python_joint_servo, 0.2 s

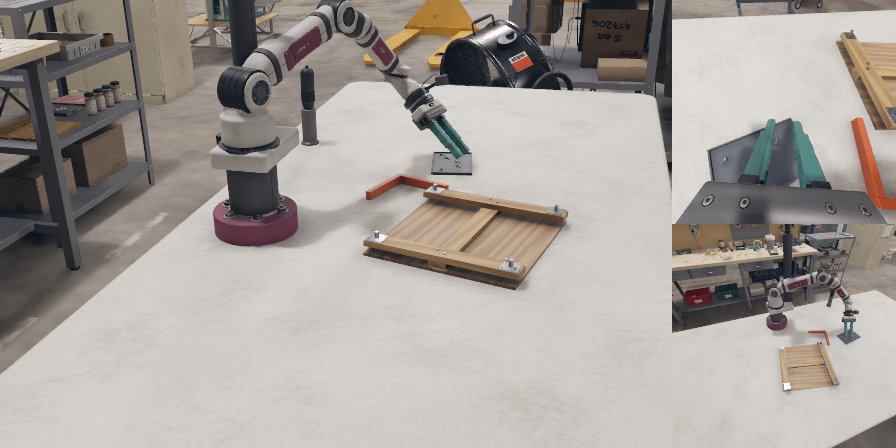R joints -70 66 67 -77 73 -76, 343 422 809, 70 -24 -68, -32 -95 0, 25. Camera 624 -1317 1419, -30 86 -41, 95 31 -4
arm.servo_j([-1.223, 1.154, 1.175, -1.350, 1.268, -1.322])
arm.gripper.move(0.025)

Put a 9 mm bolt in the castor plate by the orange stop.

arm.servo_j([-1.258, 1.191, 1.141, -1.393, 1.286, -1.310])
